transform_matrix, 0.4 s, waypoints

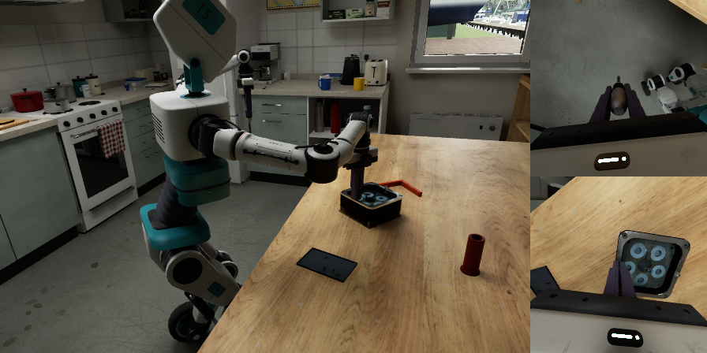R 504 -311 93, 0 1 -100, 100 7 0, 3. L 420 393 262, 0 -1 -100, -27 -96 1, 29. Base. Camera -238 -1196 650, 38 84 -39, 90 -43 -5
right matrix: -0.071 0.998 0.003 0.504 0.997 0.070 0.014 -0.311 0.014 0.004 -1.000 0.093; gripper: 0.003
left matrix: 0.964 -0.266 0.004 0.420 -0.266 -0.964 -0.008 0.393 0.006 0.006 -1.000 0.262; gripper: 0.029
base: 0.000 0.000 0.000

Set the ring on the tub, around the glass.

right matrix: -0.071 0.997 0.009 0.502 0.997 0.071 0.010 -0.309 0.009 0.010 -1.000 0.092; gripper: 0.000
left matrix: 0.964 -0.266 0.004 0.420 -0.266 -0.964 -0.008 0.393 0.006 0.006 -1.000 0.263; gripper: 0.000
